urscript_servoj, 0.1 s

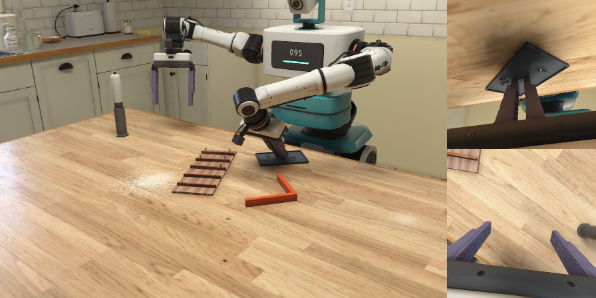R joints 136 73 -121 116 -76 83 13, 424 -328 889, 21 11 -97, 46 -89 0, 117. L joints 95 16 -108 67 -50 104 47, 393 107 780, -64 2 -77, -3 -100 0, 11. Torso joints 205. Base. Camera 1455 799 1275, -71 -62 -35, -65 76 -3
servoj([2.3817, 1.2770, -2.1199, 2.0250, -1.3254, 1.4539, 0.2275]) # right
rq_move(21) # right
servoj([1.6501, 0.2842, -1.8925, 1.1727, -0.8679, 1.8142, 0.8194]) # left
rq_move(232) # left
set_torso([0.205])
set_base([0.000, 0.000, 0.0000])

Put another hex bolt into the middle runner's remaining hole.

rq_move(248) # left
